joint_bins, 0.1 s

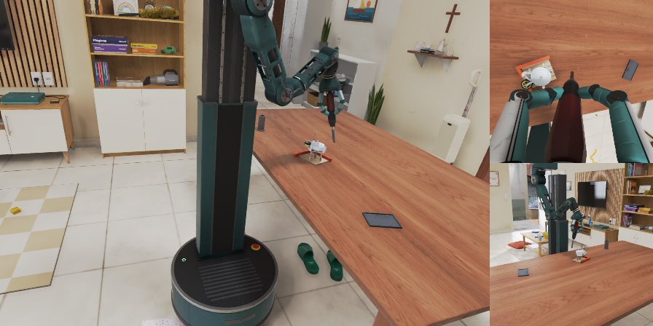R joints -104 22 106 12 -97 134, -8 444 259, 28 13 -95, 84 -52 18, 26, tips 0 -22 149, 17 10 149, -18 10 149. Torso joints 789. Base. Camera 1107 -376 627, -84 33 -44, 33 94 8

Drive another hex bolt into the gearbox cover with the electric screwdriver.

128 128 128 128 128 128 18 128 128 128 128 128 128 128 128 128 128 150 128 128
